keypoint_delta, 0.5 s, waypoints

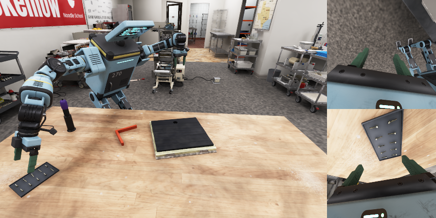R -559 516 493, -22 91 -36, 85 0 -53, 110. L 144 336 1459, 0 100 0, -92 0 -38, 71. Base. Camera 594, 0 47 88, 100 -1 0

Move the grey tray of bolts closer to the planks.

R501500500 L501501499500499501500499501 B482483530
